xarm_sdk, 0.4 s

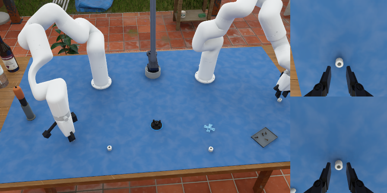R 486 -464 49, 0 0 -100, -83 -56 0, 36. L 295 710 52, 0 0 -100, 7 -100 0, 36. Camera 1238 -154 1045, -70 6 -71, 8 100 0
right.set_servo_cartesian([485.9, -463.8, 49.5, -179.8, 0.1, -55.7])
right.set_gripper_position(347)
left.set_servo_cartesian([294.6, 710.4, 51.7, -180.0, 0.1, 4.2])
left.set_gripper_position(341)

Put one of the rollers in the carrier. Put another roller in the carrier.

right.set_servo_cartesian([484.8, -463.9, 35.8, -179.8, 0.1, -55.7])
left.set_servo_cartesian([298.7, 709.2, 36.2, -180.0, 0.1, 4.2])
